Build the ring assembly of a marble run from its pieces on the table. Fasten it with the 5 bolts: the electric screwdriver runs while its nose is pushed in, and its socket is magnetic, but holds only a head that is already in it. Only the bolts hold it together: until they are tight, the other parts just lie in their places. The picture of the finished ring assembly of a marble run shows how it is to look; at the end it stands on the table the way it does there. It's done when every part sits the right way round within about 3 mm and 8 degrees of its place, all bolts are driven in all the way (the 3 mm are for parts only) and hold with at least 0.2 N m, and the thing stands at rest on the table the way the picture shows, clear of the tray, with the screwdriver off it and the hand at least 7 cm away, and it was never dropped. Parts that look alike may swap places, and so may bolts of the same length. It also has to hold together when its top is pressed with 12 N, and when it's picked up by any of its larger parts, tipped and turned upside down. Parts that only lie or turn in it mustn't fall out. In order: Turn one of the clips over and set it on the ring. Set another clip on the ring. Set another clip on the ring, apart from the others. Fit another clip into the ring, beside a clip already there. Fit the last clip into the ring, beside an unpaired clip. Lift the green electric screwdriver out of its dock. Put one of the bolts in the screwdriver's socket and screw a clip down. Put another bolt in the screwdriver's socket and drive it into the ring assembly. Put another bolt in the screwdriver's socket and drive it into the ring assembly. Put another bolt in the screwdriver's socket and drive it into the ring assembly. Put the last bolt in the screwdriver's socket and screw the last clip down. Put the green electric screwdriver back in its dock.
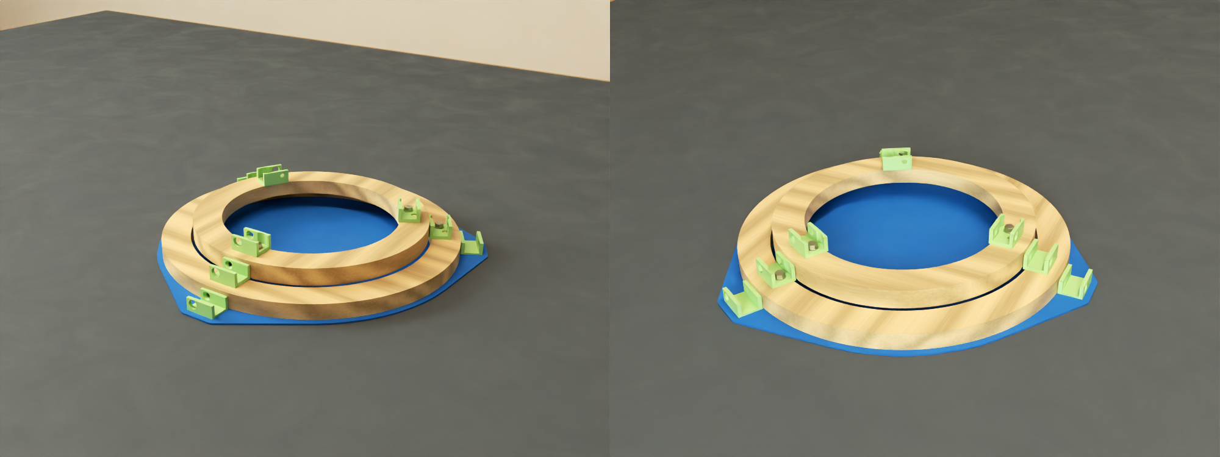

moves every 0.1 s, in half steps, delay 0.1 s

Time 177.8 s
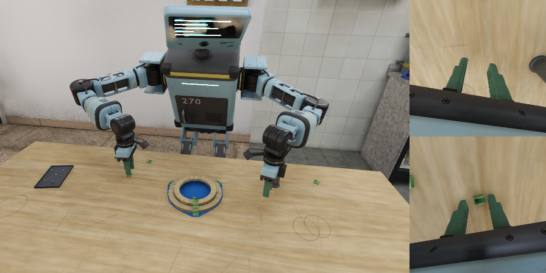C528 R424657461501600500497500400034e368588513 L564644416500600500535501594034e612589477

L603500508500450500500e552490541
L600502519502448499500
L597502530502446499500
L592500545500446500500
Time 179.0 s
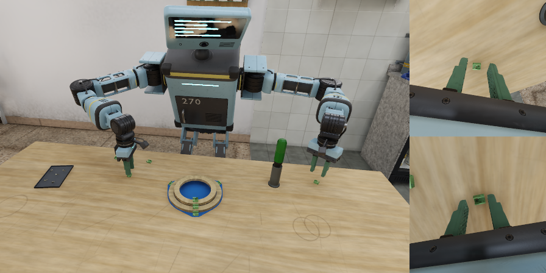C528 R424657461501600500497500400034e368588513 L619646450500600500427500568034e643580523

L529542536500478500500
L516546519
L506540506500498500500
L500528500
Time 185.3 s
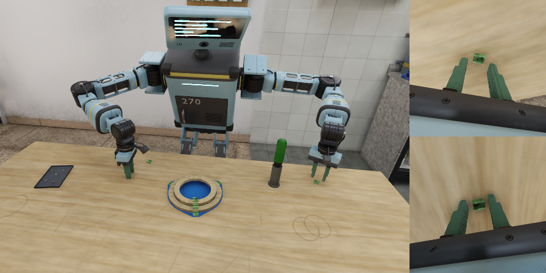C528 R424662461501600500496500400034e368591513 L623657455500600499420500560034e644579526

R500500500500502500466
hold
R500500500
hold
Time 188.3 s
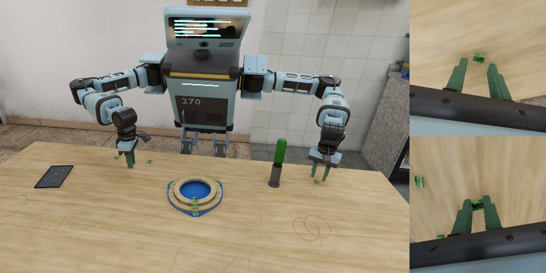C528 R430646460501600499500500400019e371585507 L623657455500600499420500560034e644579526

R596488482500480500500e559496432
R600496480500480500500
R600500480500478500500
R604500480499478498500
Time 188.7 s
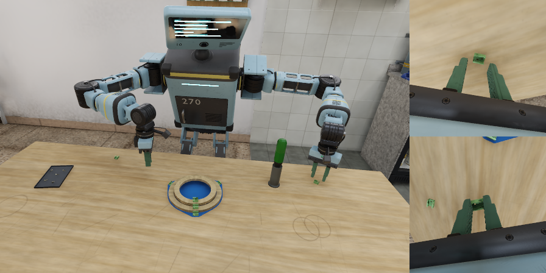C528 R451644456500600500515500401019e386585492 L623657455500600499420500560034e644579526

R602500479497480499500
R602500479497478499500
R602502479499478498500e586498458
R603502481499480498500
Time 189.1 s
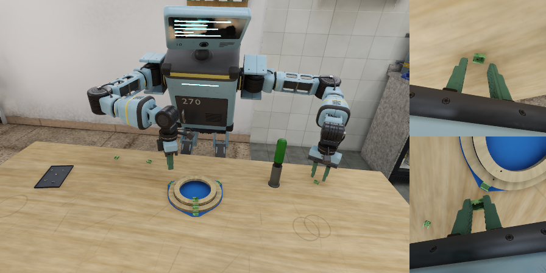C528 R474644451501600499532499405019e406586481 L623657455500600499420500560034e644579526

R601500482497480499500
R601500482497478499500
R594502481497480499500
R585508482499482498500
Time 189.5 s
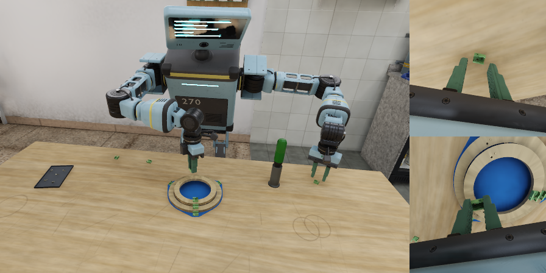C528 R497644447501600499547498411019e427586475 L623657455500600499420500560034e644579526

R562520486499486498500
R540528493497492499500
R519524496
R506516499500500500500
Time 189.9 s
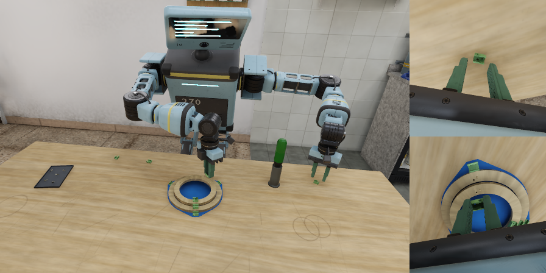C528 R509649444501600498554497416019e437589475 L623657455500600499420500560034e644579526

hold
hold
hold
hold
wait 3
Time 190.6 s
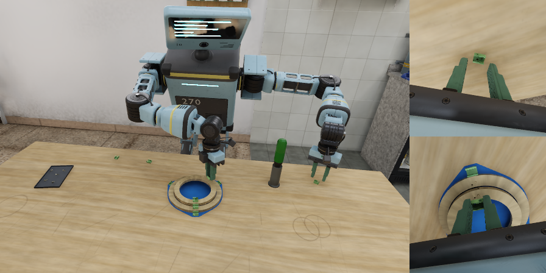C528 R509650444501600498554498416019e437589475 L623657455500600499420500560034e644579526

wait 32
R500502500
R500508500
R500512500
R500516500
R500516500
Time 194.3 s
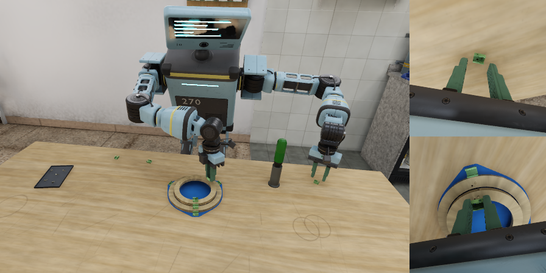C528 R509653444501600498554498416019e438591475 L623657455500600499420500560034e644579526

R501514502
R500508500
R500506500
R500504500
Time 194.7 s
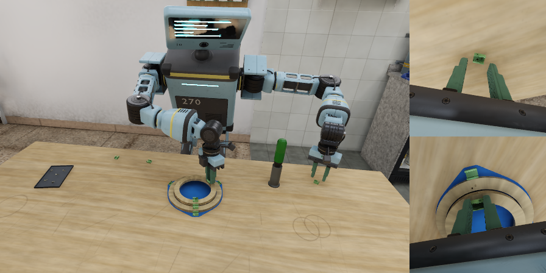C528 R509655444501600498554498416019e438592476 L623657455500600499420500560034e644579526

R500504500
R499504498
hold
R500502500
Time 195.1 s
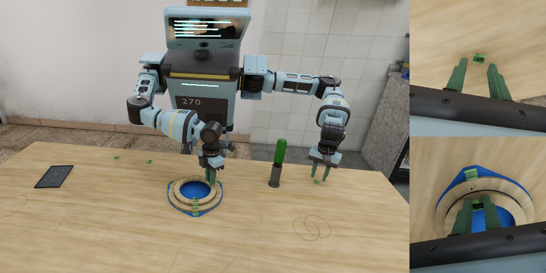C528 R509656444501600498554498416019e438592476 L623657455500600499420500560034e644579526

R501502502
R499502503
hold
R500502500
R500504500
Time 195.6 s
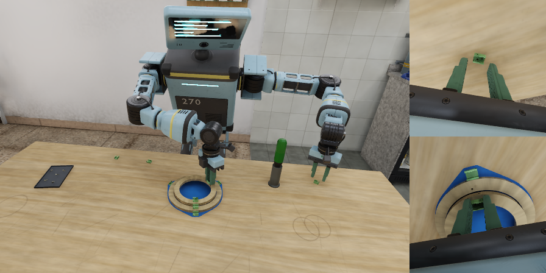C528 R509656444501600498554497416019e438592476 L623657455500600499420500560034e644579526

R500504500
R500504500
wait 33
R500504500500500500514
R500502500500500500511
R500498500
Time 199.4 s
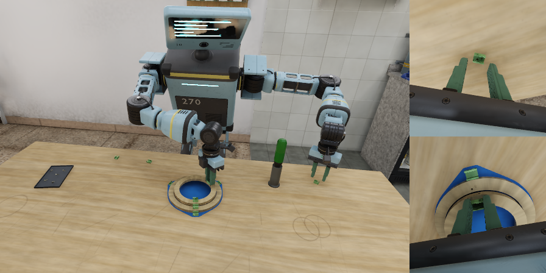C528 R509656444501600498554498416030e438593476 L623657455500600499420500560034e644579526

hold
hold
hold
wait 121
R500494500
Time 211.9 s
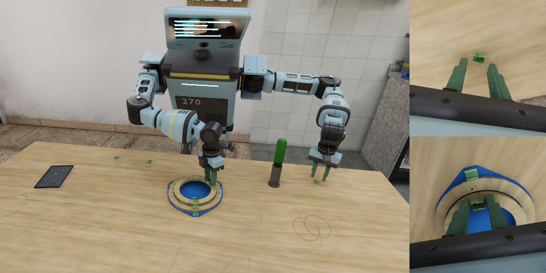C528 R509656444501600498554497416030e438592476 L623657455500600499420500560034e644579526

R498484501
R495468503
R489454504500502500504
R466454513502506499500
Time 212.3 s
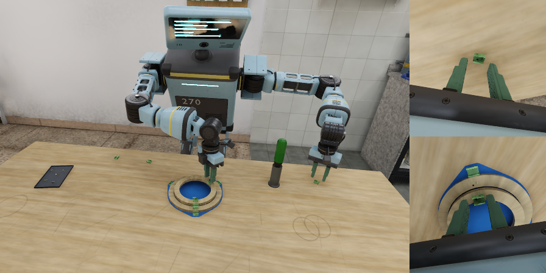C528 R508649445501600498553497416031e436589475 L623657455500600499420500560034e644579526

R441464526502510499500
R423478535500512500500
R413492538501514502500
R410500540503516501500
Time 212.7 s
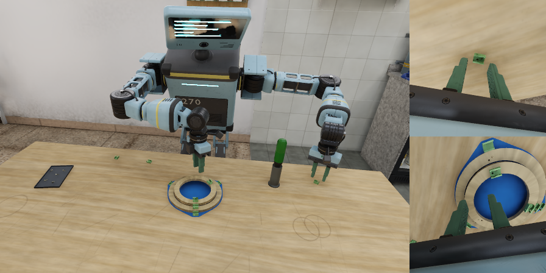C528 R492644452501600498546497411034e418586477 L623657455500600499420500560034e644579526

R409500543503516501500
R409500543503516501500
R409502543503516501500
R411502542501516502500e416492546
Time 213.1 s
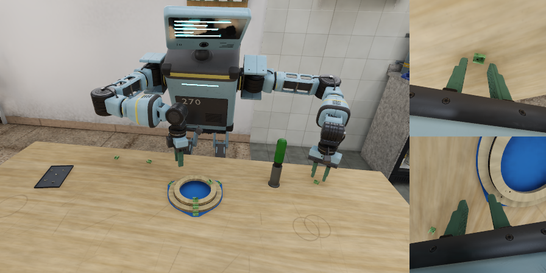C528 R472644461502600499534498406034e397587485 L623657455500600499420500560034e644579526

R411502542501516502500
R410500540503516501500
R408502541503516501500
R408500541500516500500
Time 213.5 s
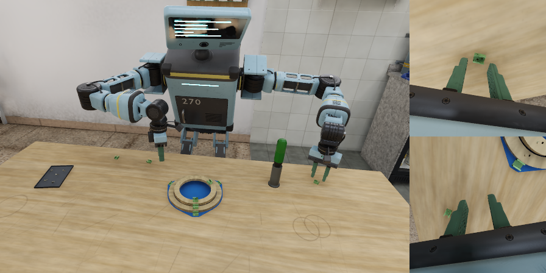C528 R452644470501600499522499403034e379586498 L623657455500600499420500560034e644579526

R411500542500516500500
R411500542503516501500e436488585
R411500542503514501500
R411500542501514502500
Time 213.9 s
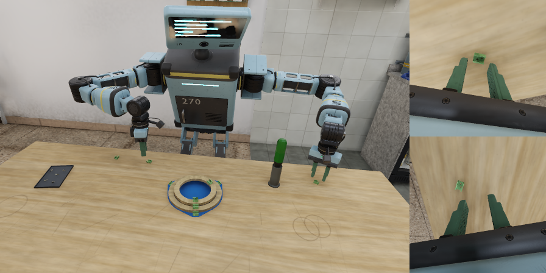C528 R432644479501600500511499401034e364584518 L623657455500600499420500560034e644579526

R411500542501516502500
R410500540501516502500
R411502539501516502500
R418508538501514502500
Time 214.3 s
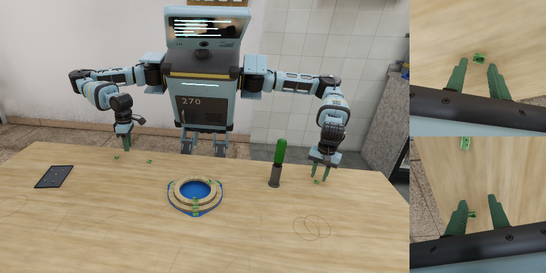C528 R412644488501600500498500400034e355582541 L623657455500600499420500560034e644579526

R426516535500512500500
R439528527500510500500
R457540518501508502500
R479544508
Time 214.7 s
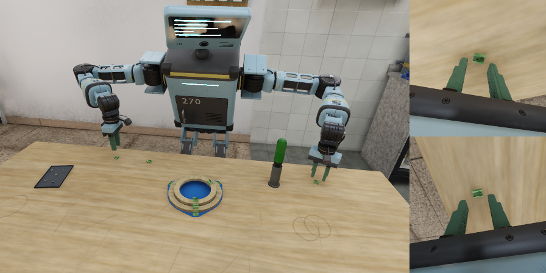C528 R399650495500600500490500400034e354580556 L623657455500600499420500560034e644579526

R494540501500502500500
R500528500
R500518500
R500508500
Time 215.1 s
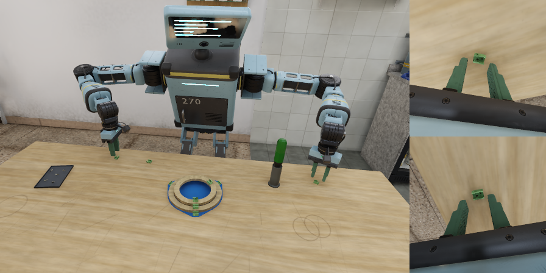C528 R398657495500600500490500401034e354582555 L623657455500600499420500560034e644579526

hold
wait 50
L500502500
L498506501
L497514499
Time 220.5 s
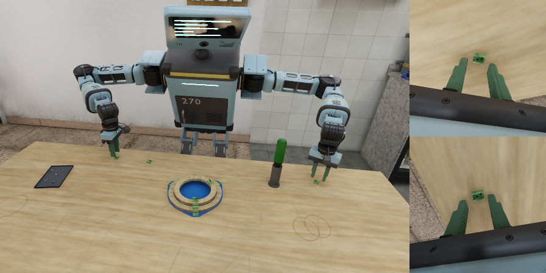C528 R398657495500600500490500401034e354582555 L623657455500600499420500560034e644579526

L499520498
L499520498
L500516500
L500510500
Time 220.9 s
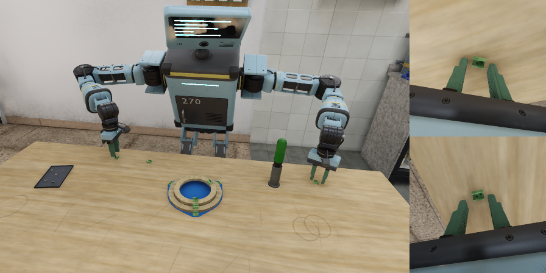C528 R398657495500600500490500401034e354582555 L623661455500600500420500561034e644580525

hold
hold
L500500500500500500466
hold
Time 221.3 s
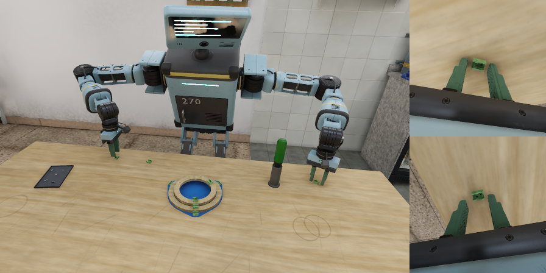C528 R398657495500600500490500401034e354582555 L623662455500600499420500560033e644580525

hold
hold
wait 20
L500496500
L500486500
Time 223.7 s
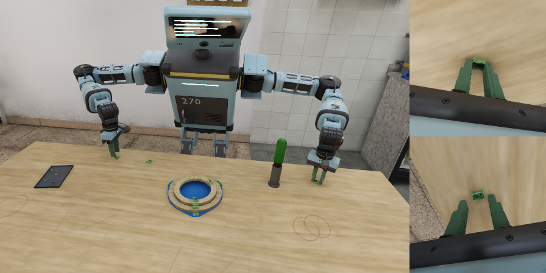C528 R398657495500600500490500401034e354582555 L623662455500600500420500560019e644580525

L500470500
L500446500
L497422499
L499410498
